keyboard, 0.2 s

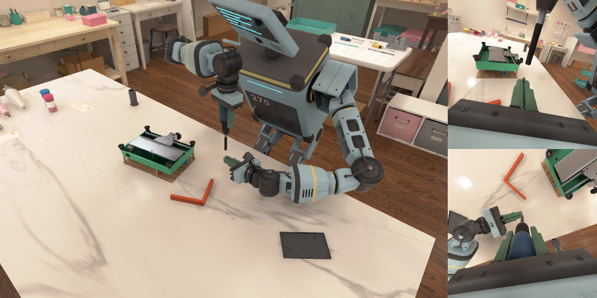R 11 546 878, -1 100 -1, -63 0 78, 34. L 18 710 869, -65 14 75, 75 0 66, 2. Base. Camera 827, 0 60 80, 100 -1 0

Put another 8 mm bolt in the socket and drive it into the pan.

R> f4 x34 L> x2
